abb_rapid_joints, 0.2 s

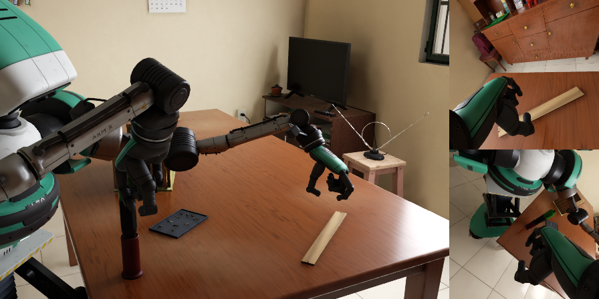R joints 119 41 -77 98 130 -103 -70, 428 -110 268, 15 -14 -98, -73 65 -20, 20, tips 16 22 106, 17 72 107, 6 43 74, -10 41 66, -21 39 60. L joints 76 40 -20 50 62 -78 -20, 696 415 103, -4 -19 -98, -98 22 0, 26, tips 16 -19 107, 16 -75 108, 6 -43 74, -10 -40 66, -22 -39 60. Torso joints 149. Base. Camera 731 -703 582, -25 92 -30, 96 27 0
T_ROB_R: MoveAbsJ [119.1,41.4,-77.5,98.3,130.4,-102.9,-70.0], vmax, fine, tool0;
T_ROB_R: g_MoveTo 20.0;
T_ROB_R: Set_thumb [16.5,22.4,106.3];
T_ROB_R: Set_index [16.8,71.6,107.2];
T_ROB_R: Set_middle [6.2,43.1,73.9];
T_ROB_R: Set_ring [-9.8,40.6,65.9];
T_ROB_R: Set_little [-20.9,39.1,59.5];
T_ROB_L: MoveAbsJ [76.4,39.9,-20.3,49.9,62.4,-78.1,-20.1], vmax, fine, tool0;
T_ROB_L: g_MoveTo 25.5;
T_ROB_L: Set_thumb [16.4,-18.6,106.6];
T_ROB_L: Set_index [16.2,-74.9,108.0];
T_ROB_L: Set_middle [6.3,-43.4,74.1];
T_ROB_L: Set_ring [-9.9,-39.9,66.4];
T_ROB_L: Set_little [-21.5,-38.8,59.8];
Set_torso [148.8];
Set_base [0.0,0.0,0.0];

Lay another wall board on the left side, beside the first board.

T_ROB_R: g_MoveTo 19.8;
T_ROB_R: Set_thumb [16.5,22.9,106.3];
T_ROB_R: Set_middle [6.2,43.1,73.3];
T_ROB_R: Set_ring [-9.8,40.8,65.5];
T_ROB_R: Set_little [-20.9,39.1,58.9];
T_ROB_L: MoveAbsJ [71.8,38.6,-19.5,48.2,62.6,-73.0,-22.8], vmax, fine, tool0;
T_ROB_L: g_MoveTo 25.3;
T_ROB_L: Set_thumb [16.3,-18.5,106.7];
T_ROB_L: Set_index [16.0,-75.0,108.0];
T_ROB_L: Set_middle [6.3,-43.5,73.9];
T_ROB_L: Set_ring [-9.9,-39.9,65.5];
T_ROB_L: Set_little [-21.1,-38.9,59.1];
Set_base [0.0,-0.1,0.0];
